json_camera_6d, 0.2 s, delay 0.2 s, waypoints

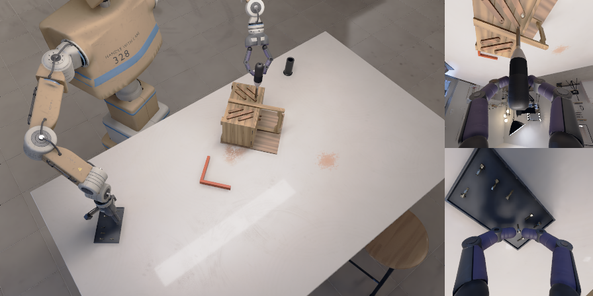R -435 266 1452, -5 51 86, -67 -65 35, 7, tips 0 -12 130, 0 12 130. L 143 -303 1444, 10 94 33, 98 -14 11, 28, tips 0 22 145, 0 -23 146. Base. Camera 2135, 0 -55 -84
{"right": {"position": [-0.435, 0.266, 1.452], "rotation": [-0.738, 0.563, -0.373, -0.674, -0.652, 0.348], "gripper": 0.007, "thumb": [0.000, -0.012, 0.130], "index": [0.000, 0.012, 0.130]}, "left": {"position": [0.143, -0.303, 1.444], "rotation": [-0.153, -0.317, 0.936, 0.983, -0.143, 0.112], "gripper": 0.028, "thumb": [0.000, 0.022, 0.145], "index": [0.000, -0.023, 0.146]}, "base": [0.000, 0.000, 0.000]}

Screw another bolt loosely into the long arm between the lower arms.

{"right": {"position": [-0.435, 0.266, 1.452], "rotation": [-0.737, 0.563, -0.373, -0.674, -0.651, 0.350], "gripper": 0.007, "thumb": [0.000, -0.012, 0.130], "index": [0.000, 0.012, 0.130]}, "left": {"position": [0.143, -0.300, 1.448], "rotation": [-0.148, -0.318, 0.936, 0.984, -0.140, 0.107], "gripper": 0.014, "thumb": [0.000, -0.006, 0.133], "index": [0.000, 0.018, 0.124]}, "base": [0.000, -0.001, 0.000]}
